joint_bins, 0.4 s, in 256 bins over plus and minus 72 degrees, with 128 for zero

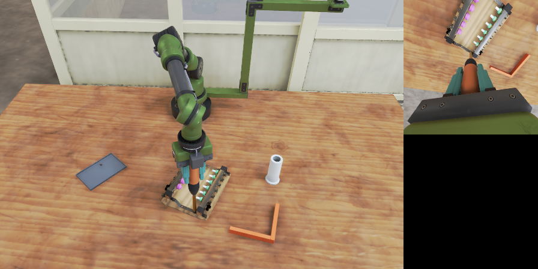R joints 14 42 37 64 -53 97 -33, 519 51 186, -1 0 -100, -37 93 1, 32. Camera 1109 109 884, -74 -4 -68, -6 100 0

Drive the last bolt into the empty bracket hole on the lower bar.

128 127 128 128 128 129 127 40
